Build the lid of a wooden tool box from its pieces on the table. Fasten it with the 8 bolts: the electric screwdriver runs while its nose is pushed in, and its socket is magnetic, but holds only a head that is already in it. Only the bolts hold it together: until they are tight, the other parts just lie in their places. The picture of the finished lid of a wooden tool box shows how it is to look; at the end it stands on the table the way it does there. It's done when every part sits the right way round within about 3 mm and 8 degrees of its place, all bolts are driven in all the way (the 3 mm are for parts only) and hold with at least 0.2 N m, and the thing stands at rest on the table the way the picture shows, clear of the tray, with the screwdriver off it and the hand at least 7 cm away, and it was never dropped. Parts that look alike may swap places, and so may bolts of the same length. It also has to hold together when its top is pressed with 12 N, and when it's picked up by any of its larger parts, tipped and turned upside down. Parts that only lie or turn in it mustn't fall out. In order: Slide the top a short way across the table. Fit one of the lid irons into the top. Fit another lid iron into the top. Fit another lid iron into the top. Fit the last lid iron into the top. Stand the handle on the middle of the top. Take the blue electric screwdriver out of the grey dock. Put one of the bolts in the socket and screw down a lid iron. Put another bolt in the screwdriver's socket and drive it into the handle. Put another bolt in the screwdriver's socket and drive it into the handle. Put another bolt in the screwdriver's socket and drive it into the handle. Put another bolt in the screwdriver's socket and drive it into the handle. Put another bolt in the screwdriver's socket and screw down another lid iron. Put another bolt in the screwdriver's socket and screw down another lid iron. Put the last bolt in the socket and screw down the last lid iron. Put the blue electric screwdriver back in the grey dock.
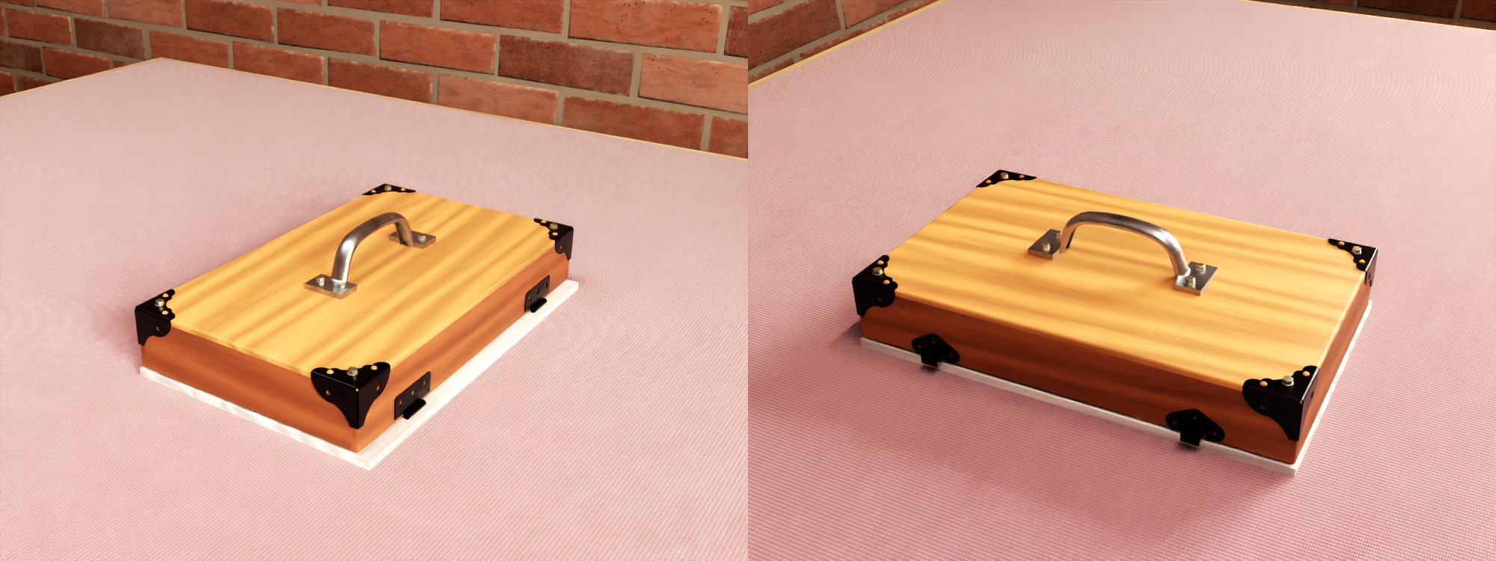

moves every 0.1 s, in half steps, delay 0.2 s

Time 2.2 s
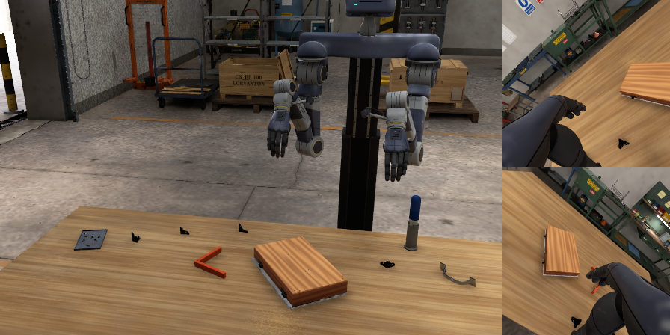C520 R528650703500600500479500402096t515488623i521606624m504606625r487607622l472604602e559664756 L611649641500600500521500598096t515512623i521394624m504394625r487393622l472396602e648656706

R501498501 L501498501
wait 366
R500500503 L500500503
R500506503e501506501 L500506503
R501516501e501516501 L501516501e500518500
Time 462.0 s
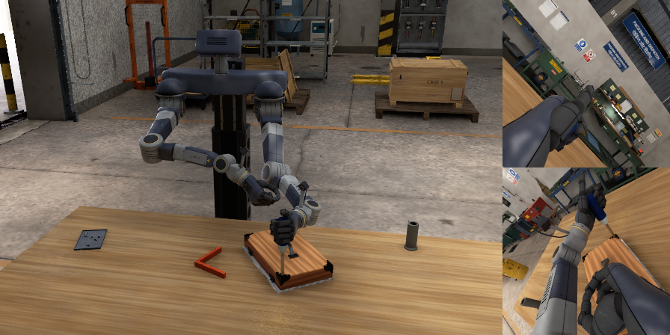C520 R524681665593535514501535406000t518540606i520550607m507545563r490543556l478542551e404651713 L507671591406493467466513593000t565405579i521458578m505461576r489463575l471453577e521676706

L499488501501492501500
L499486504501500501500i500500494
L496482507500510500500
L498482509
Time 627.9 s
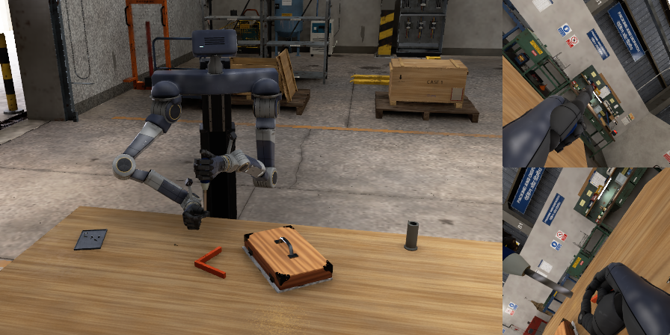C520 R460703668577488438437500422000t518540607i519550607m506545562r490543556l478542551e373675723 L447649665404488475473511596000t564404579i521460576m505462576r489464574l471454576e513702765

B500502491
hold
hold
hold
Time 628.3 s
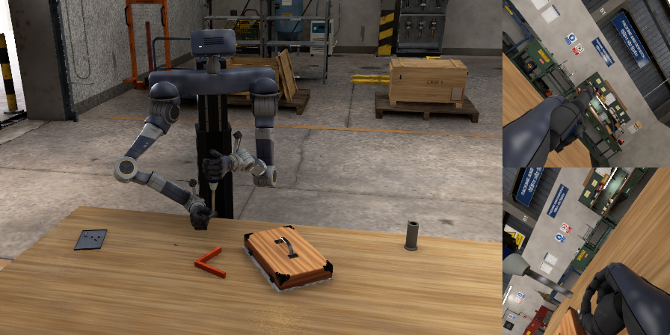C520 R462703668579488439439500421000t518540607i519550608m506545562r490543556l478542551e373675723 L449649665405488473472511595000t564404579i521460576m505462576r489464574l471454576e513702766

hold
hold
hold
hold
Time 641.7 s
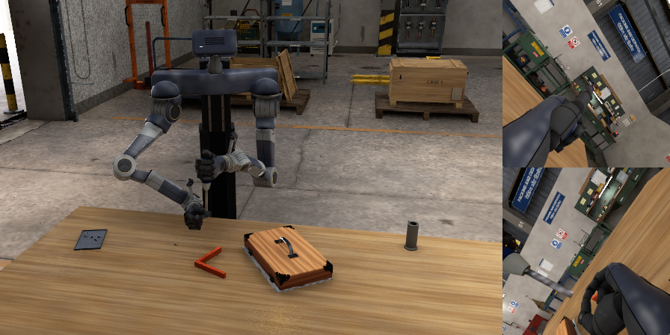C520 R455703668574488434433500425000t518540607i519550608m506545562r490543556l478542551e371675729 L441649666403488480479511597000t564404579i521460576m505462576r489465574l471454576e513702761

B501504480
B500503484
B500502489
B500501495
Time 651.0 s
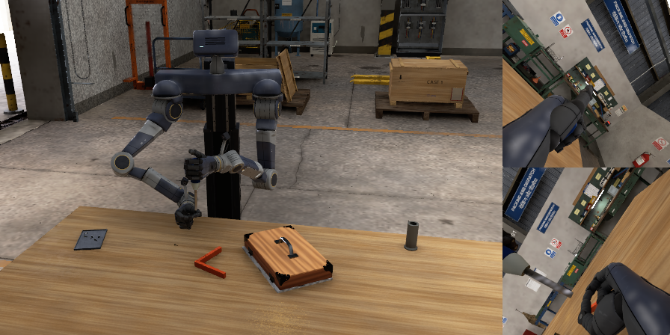C520 R447703668569488428428503431000t518541606i519550607m506545563r490543557l478542551e368675735 L434648668402488487486511598000t564404579i521460576m505462576r489465574l471454576e512702757

R481500483517504478500t500497499i499506500m500500505r500498506l501497505 L499488499
R479500479521506473500t500497500m500498508r500499504l500498504 L499488499500500500500
R479500479522506472500t499492501i497509501m500498507l500499503 L500488500
R479500481522504472500t499496501i498504501r500500502l500500502 L500488500
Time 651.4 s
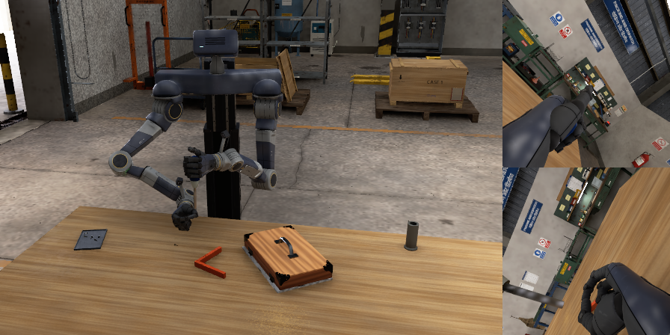C520 R444703664565486425428522434000t518541606i521552607m506545568r490540561l479539555e365675737 L434646667402488487486511598000t564404579i521460576m505462576r489465574l471454576e511701755

R479500484522506472500t500495500i499505500r500499503 L500486500
R481502488524508473500r500500502l501500502 L500484497
R483504492525510474500r500500502 L500482497500498500500
R481506494526510477500l500500502 L500484497
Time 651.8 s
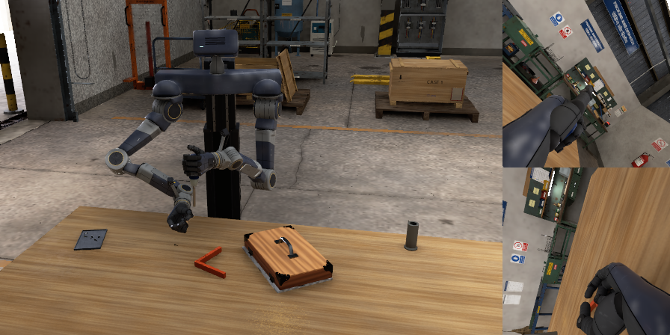C520 R439704659558486420433548443001t517535606i518559608m506543574r490540564l478539557e362674740 L433644666402487487486511598000t564404579i521460576m505462576r489465574l471454576e510701753

R483506495527510479500 L499482499
R484504497527512479500l500500501 L500482497497500500500
R483504498527512479500 L500482497
R484506499527512479500 L500482497500500500500
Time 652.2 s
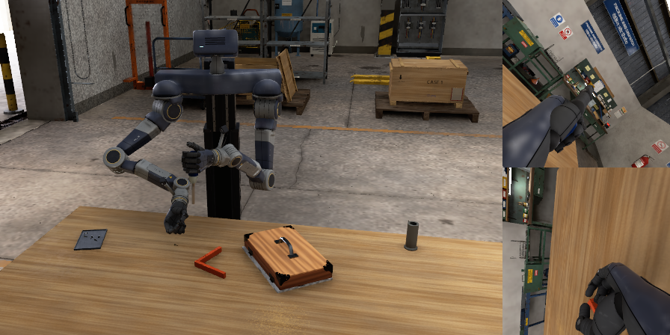C520 R434705657549494413440570461004t518533606i518561608m506543574r490540566l478539559e360673742 L433640665402487486485511598000t564404579i521460576m505462576r489465574l471454576e509700751

R487506502527514479500 L499480499
R490508505527516481500 L497480497
R492510506527518484500e508504494 L498478496
R493510507527518484500 L498476496500498500500
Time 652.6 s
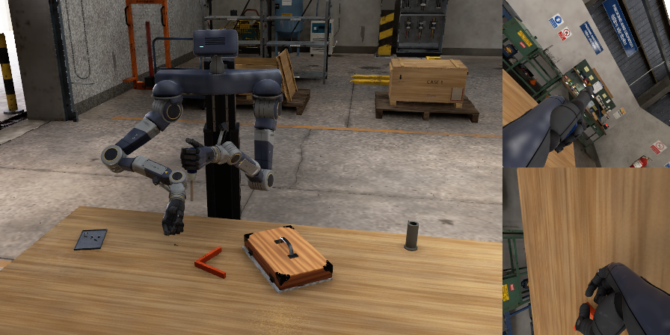C520 R430707657540505408450585483004t518533606i518561608m506543574r490540566l479539560e359671741 L432637664402486486485511598000t564404579i521460576m505462576r489465574l471454576e507699748

R493510507529518483500 L498478496
R493508507527518484500 L498478496
R493508507527520484500 L500478497499500501500
R496510507527520484500 L500478497
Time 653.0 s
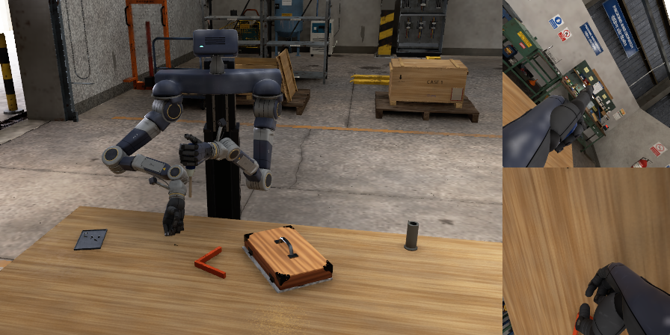C520 R428711658529521406460591508004t518533606i518561608m506543574r490540566l479539560e361672740 L431632662402485486484511598000t564404579i521460576m505462576r489465574l471454576e505697745

R498510509526520486500 L498478496
R499510510526520486500 L498480496
R500508508528522487500 L499480499
R503508508528524487500 L499480499
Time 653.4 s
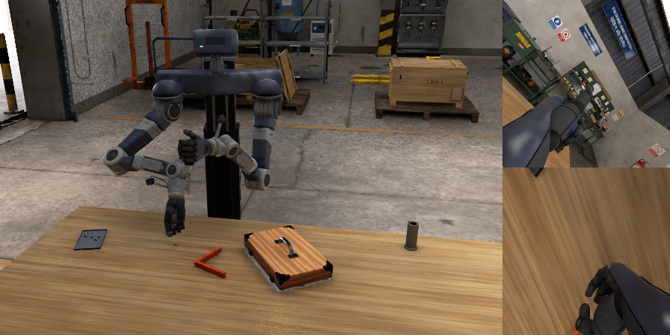C520 R426714660518537409474591532004t518533606i518561608m506543574r490540566l479539560e364673737 L431628661402484486484512598000t564404579i521460576m505462576r489465574l471454576e504695742

R503508508526522489500 L500480497500498500500
R502510510526522489500 L500480497
R500508508526522489500 L499482499
R502508510526522489500 L500482497497500500500
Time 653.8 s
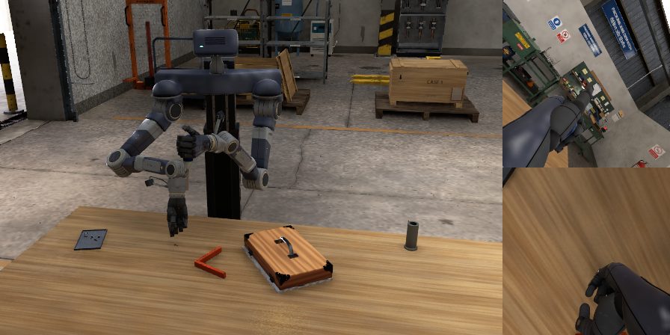C520 R426716661507554416489584553004t518533606i518561608m506543574r490540566l479539560e369673733 L430624660402484485483511598000t564404579i521460576m505462576r489465574l471454576e502694740

R503508508526524489500 L500482497
R505506507526524489500 L500484497500500500500
R505504507526524489500 L499484499
R506504508526524489500 L499484499
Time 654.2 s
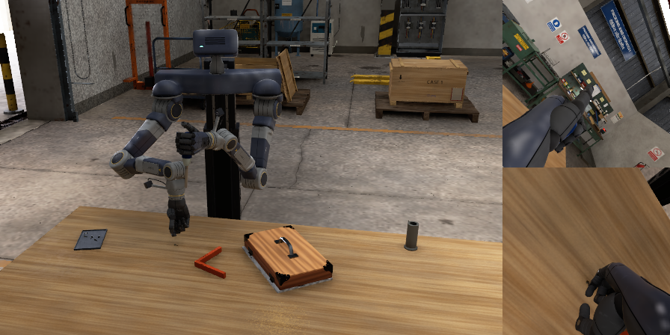C520 R426719663499570429507571570004t518533606i518561608m506543574r490540566l479539560e373674729 L430621659403483485483512598000t564404579i521460576m505462576r489465574l471454576e501692737

R507504507525524490500 L499484499
R507502507525524490500 L499484499
R507502507525526490500 L501486499
R506504505525526490500 L501486499500498500500
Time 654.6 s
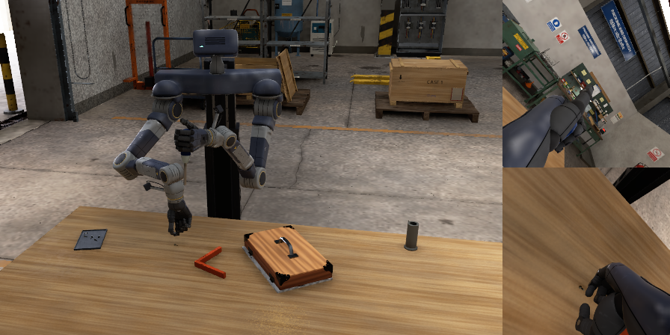C520 R427721665493583445526555579004t518533606i518561608m506543574r490540566l479539560e377673726 L429618658403483485483512598000t564404579i521460576m505462576r489465574l471454576e499690735

R506502505523524489500 L500486500
R504500504523524489500 L499488501
R504500504523526489500 L499488501
R504498501522526487500 L500488500
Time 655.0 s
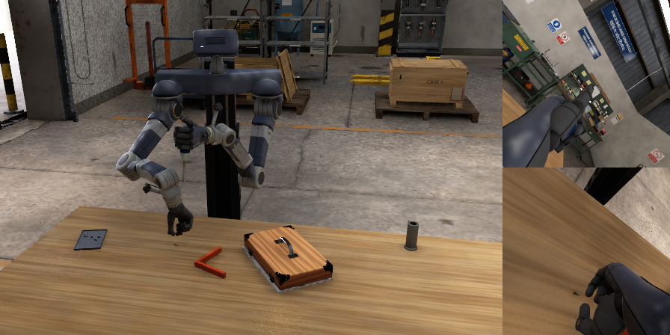C520 R428722667491592463546537581004t518533606i518561608m506543574r490540566l479539560e381673723 L429616657403483484482512598000t564404579i521460576m505462576r489465574l471454576e498689734

R506496500522526487500 L500488500499500501500
R504494498520528486500 L500488500
R504492498520528486500 L500488500
R501494499519526488500 L500490500
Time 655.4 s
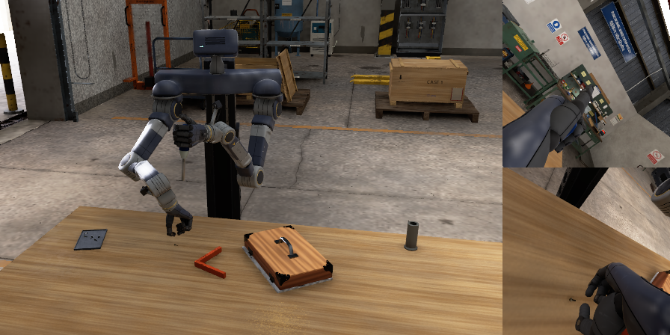C520 R429722667495598481564518575004t518533606i518561608m506543574r490540566l479539560e384672721 L428614656403482484482512598000t564404579i521460576m505462576r489465574l471454576e497688733

R501494499518522489500 L501492501
R503494500516520491500 L501492501
R503496500512518492500 L501492501
R503496500509514492500 L501492501
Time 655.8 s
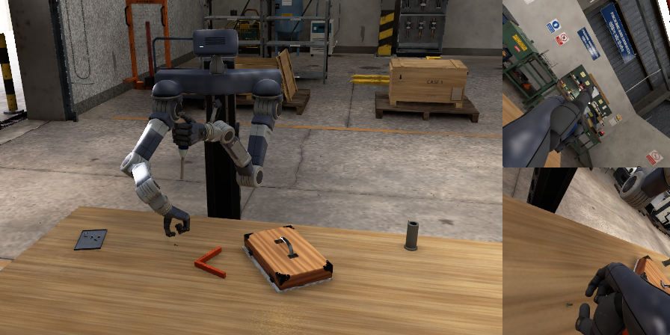C520 R429721667502600496578501562004t518533606i518561608m506543574r490540566l479539560e385672720 L428612656403481484482512598000t564404579i521460576m505462576r489465574l471454576e497687732

R501498501508512494500 L500492503
R501496501507508495500 L500492503
R500498503504506498500 L501494501
hold
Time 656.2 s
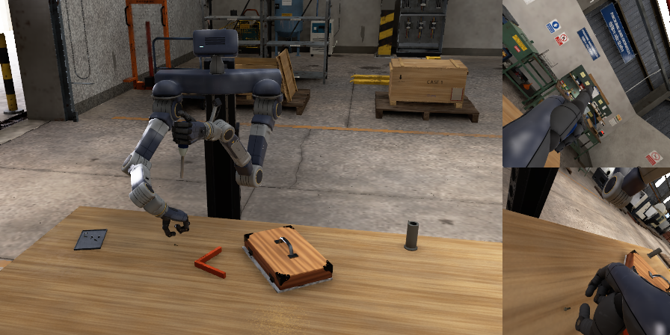C520 R430721667507600504584492554004t518533606i518561608m506543574r490540566l479539560e386672720 L428611655403481484482512598000t564404579i521460576m505462576r489465574l471454576e496687731

hold
hold
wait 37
R500502503500496500500
R500510503500492500500
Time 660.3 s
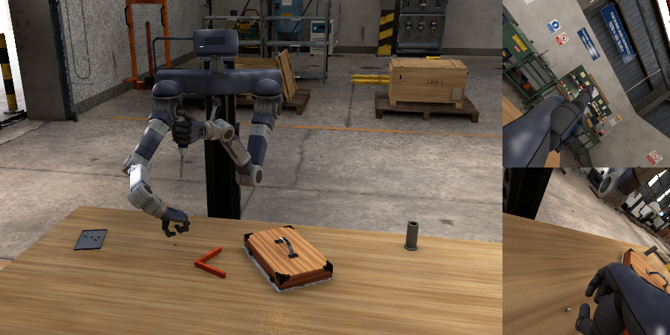C520 R430721667507600505585491552004t518533606i518561608m506543574r490540566l479539560e386672720 L428611655403481484482512598000t564404579i521460576m505462576r489465574l471454576e496687731

R499518504500486500500
R496524504500482500500
R496526504500482500500
R497526506500482500500
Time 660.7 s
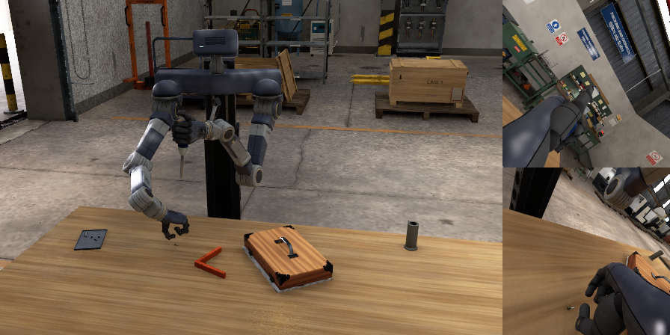C520 R429725667507600506579491560004t518533606i518561608m506543574r490540566l479539560e388671718 L428611655403481484482512598000t564404579i521460576m505462576r489465574l471454576e496687731

R499524504499486501500
R499522504499490501500
R499520504
R502516504500498500500
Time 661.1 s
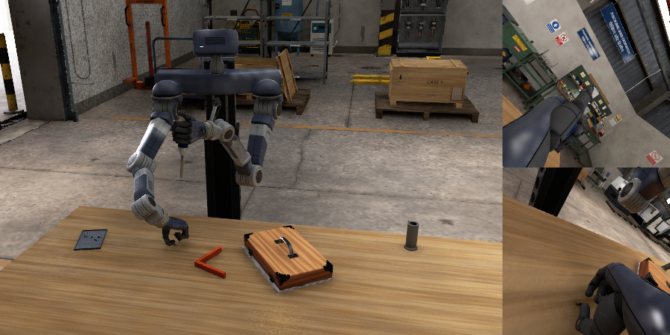C520 R428730668506600506573491568004t518533606i518561608m506543574r490540566l479539560e392669716 L428611655403481484482512598000t564404579i521460576m505462576r489465574l471454576e496687731

R502512504
hold
hold
hold
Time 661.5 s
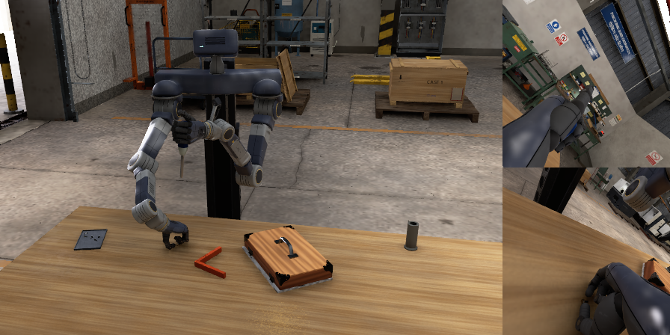C520 R428733668506600506572491569003t518534606i518561608m506543574r490540566l479539560e393669715 L428611655403481484482512598000t564404579i521460576m505462576r489465574l471454576e496687731

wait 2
R502502504t499499501
R502504504
Rt499499502
R503506503t499500502i500499500
Rt500504501i501495500
hold
R503504505i501495500
Ri500496500
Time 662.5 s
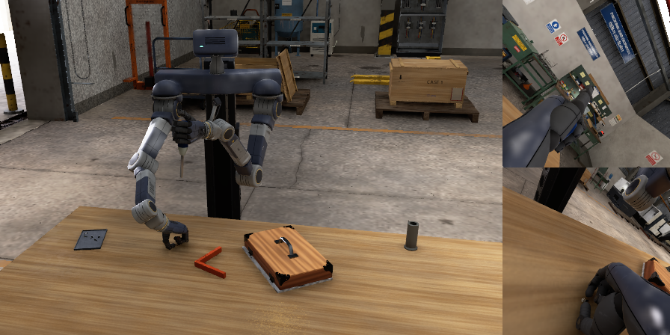C520 R428733667506600506572491569000t518536605i519558608m506543574r490540566l479539560e394669715 L428611655403481484482512598000t564404579i521460576m505462576r489465574l471454576e496687731

Ri500496500
R502506504t500501501i500496500
Rt500502501
Rt500500501i500500501
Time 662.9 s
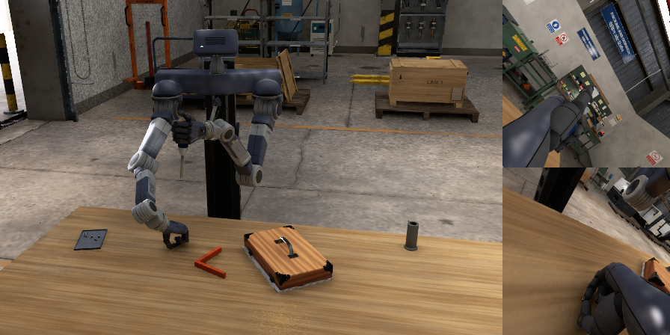C520 R428733667506600506572491569000t518538605i519553607m507543574r490540566l479539560e394669715 L428611655403481484482512598000t564404579i521460576m505462576r489465574l471454576e496687731

Ri500499500
Rt501502499i501497498m500500497r500500497l500500497
Rl501500497e519518506
Rt500503499i500496498m500500497r500500497
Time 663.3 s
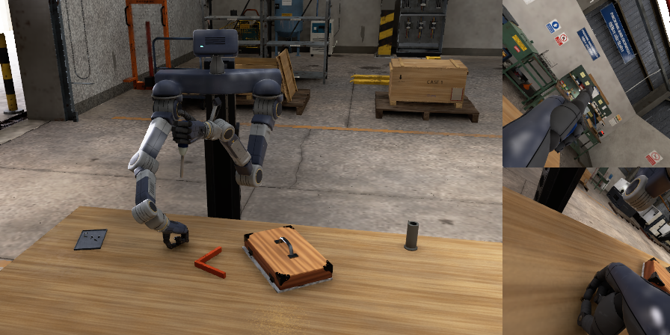C520 R428733667506600506572491569000t518539605i519553607m507543574r490540566l479539559e394669715 L428611655403481484482512598000t564404579i521460576m505462576r489465574l471454576e496687731

R500500506i500496499m500500497r500500497l501501497
R500494506m500500497
R502488504m500500497r500500497
R502482504m500500497r500500497l500500498
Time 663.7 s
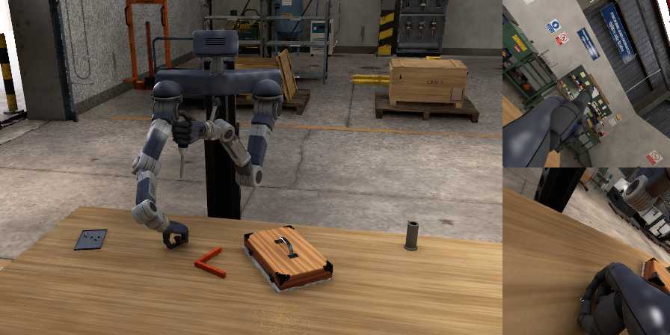C520 R428733668506600506572491569000t517539605i519552607m507543569r490540561l479540555e395672716 L428611655403481484482512598000t564404579i521460576m505462576r489465574l471454576e496687730

R502474504t501504499m500500497
R502468504i501496498m500500497r500501498l500501498
R500472503
R500486503m500501498r499501498l500501499
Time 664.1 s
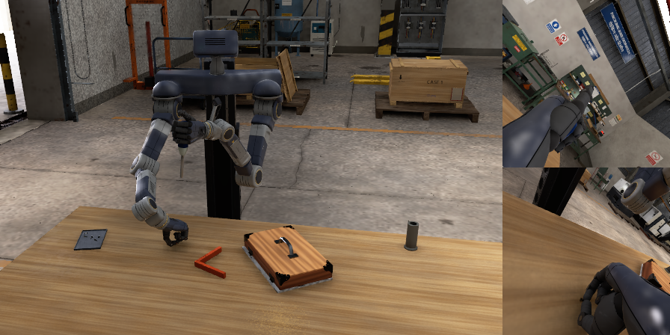C520 R428729668506600506572491569000t518539606i519552608m507543566r491540559l479540553e394672717 L428611655403481484482512598000t564404579i521460576m505462576r489465574l471454576e496687730

Rr499501498l500501499
Rm500501498
Rr500501499
Rr500502499l500500499
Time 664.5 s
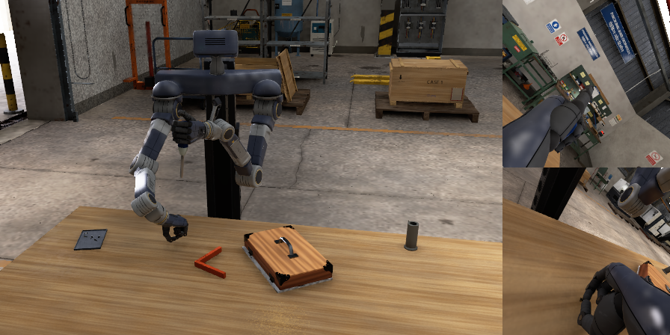C520 R428726668506600506572491569000t518539606i520551608m507545563r490543556l478542551e393672717 L428611655403481484482512598000t564404579i521460576m505462576r489465574l471454576e496687730

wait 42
R503492503
R503478503500502500500
R504474504504508501500
R509484505510516501500
R516492506516522501500
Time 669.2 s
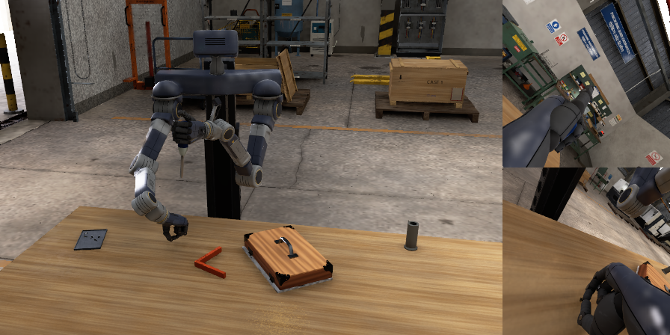C520 R429724668506600507573491568000t518539606i520551608m507545563r490543556l478542551e393672717 L428611655403481484482512598000t564404579i521460576m505462576r489465574l471454576e496687730

R519496506518526500500
R519496506520530499500
R517494508521530500500
R517492508521528500500
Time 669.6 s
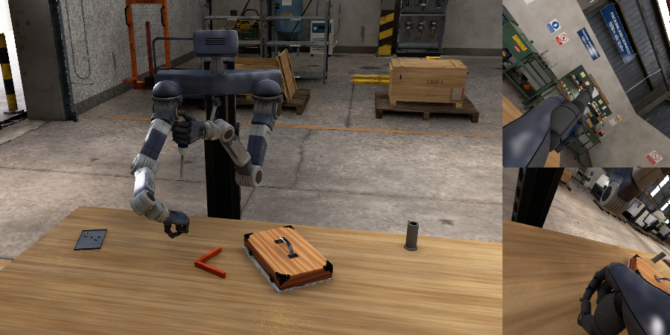C520 R432722669508598517584484553000t518539606i520551608m507545563r490543556l478542551e394672717 L428611655403481484482512598000t564404579i521460576m505462576r489465574l471454576e496687730

R517492508523528499500
R517490508524528497500
R517488508524528497500
R516486506524526500500
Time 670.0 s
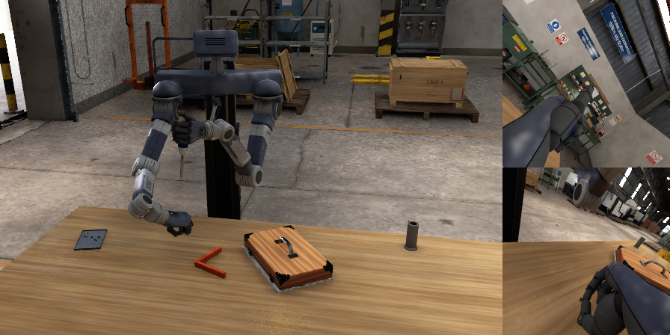C520 R436721670514594532593476529000t518539606i520551608m507545563r490543556l478542551e395674718 L428611655403481484482512598000t564404579i521460576m505462576r489465574l471454576e496687730

R517484505525526499500
R517484505527526497500
R516482506525524496500
R514478505527522494500
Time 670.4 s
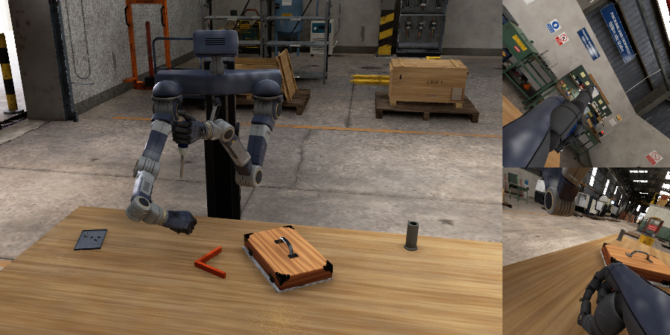C520 R440717672524585547596471502000t518539606i520551608m507545563r490543556l478542551e396675719 L428611655403481484482512598000t564404579i521460576m505462576r489465574l471454576e496687730

R514478505528522496500
R516480506529522494500
R513478506529520494500 L503496503
R510476504529518494500e497500503
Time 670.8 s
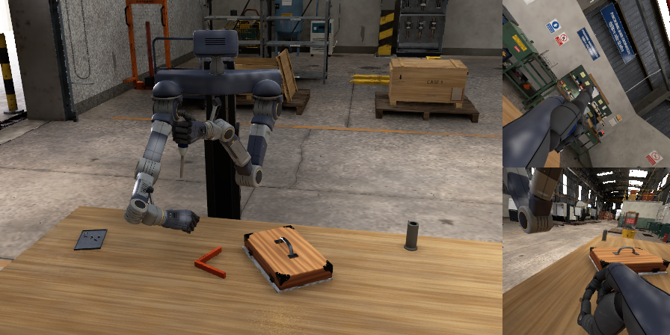C520 R444713673536572559593470480000t518539606i520551608m507545563r490543556l478542551e396678721 L428611655403481484482512598000t564404579i521460576m505462576r489465574l471454576e496687730

R510474504531518493500
R512474505532518494500 L501498501
R510476506531516493500
R507476504532516491500
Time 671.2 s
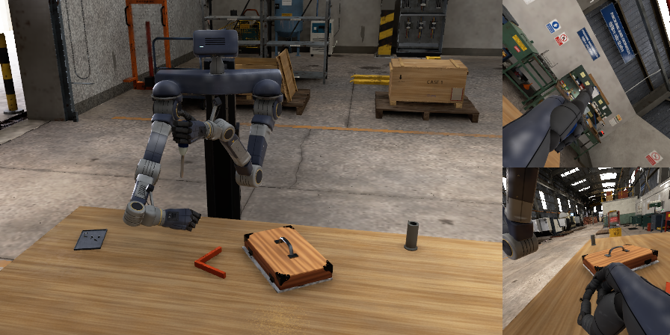C520 R446707673547557567588472462000t518539606i520551608m507545563r490543556l478542551e396680723 L428610655403481484482512598000t564404579i521460576m505462576r489465574l471454576e496687730

R507476504532514491500
R506474503532512491500
R506474503535512491500
R506476503535512491500
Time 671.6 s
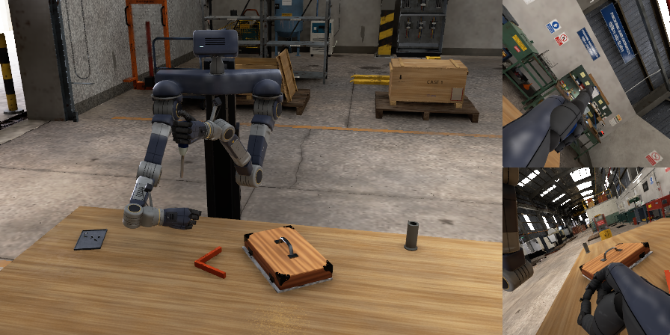C520 R448702674558537573582478447000t518539606i520551608m507545563r490543556l478542551e397682725 L428610655403481484482512598000t564404579i521460576m505462576r489465574l471454576e496687730

R503478500532510491500
R500480497532508491500
R498482496531508490500
R498486496529508488500
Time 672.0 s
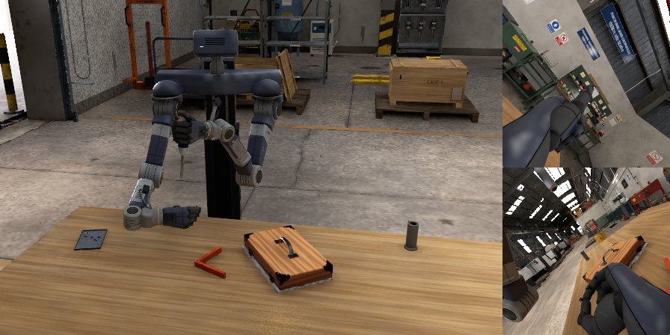C520 R449696673566514574576488436000t518539606i520551608m507545563r490543556l478542551e398685728 L428610655403481484482512598000t564404579i521460576m505462576r489465574l471454576e496687730

R498488496526506491500
R498488496522504493500
R498490496518504495500t501504498
R497492497515504495500 L503498503
